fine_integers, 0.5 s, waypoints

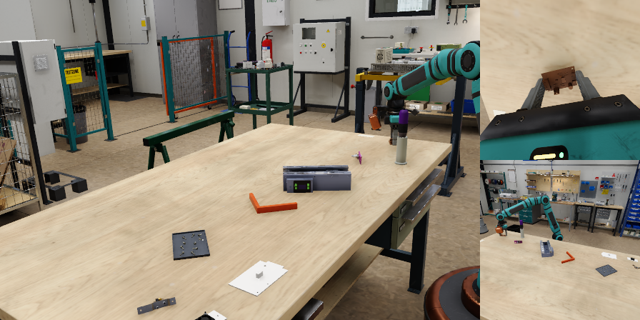R 520 -588 794, -1 0 -100, -27 96 0, 59. Base. Camera 205 1479 1361, 45 -84 -30, -89 -46 -5
51956,-58777,79416,4297,-31023,-6,5940,0,0,0

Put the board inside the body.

53542,-56614,82553,4328,-31073,-129,5673,0,0,0
